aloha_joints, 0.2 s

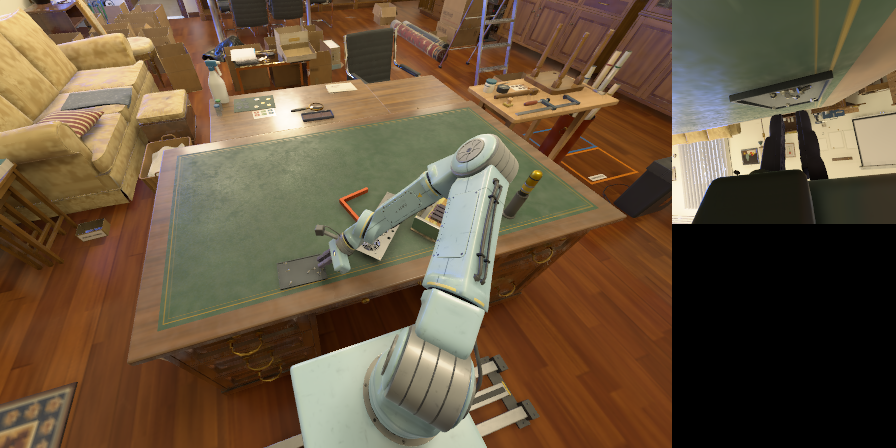R joints 46 68 44 123 29 14 40, 470 65 800, 8 74 -66, -99 12 1, 12. Torso joints 540. Base. Camera 14 161 1523, 62 -20 -76, -30 -95 0
[0.801, 1.188, 0.761, 2.151, 0.504, 0.242, 0.698, 0.17, 0.540, 0.000, 0.000, 0.000]

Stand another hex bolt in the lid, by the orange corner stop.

[0.790, 1.213, 0.762, 2.144, 0.511, 0.218, 0.698, 0.17, 0.540, 0.000, 0.000, 0.000]
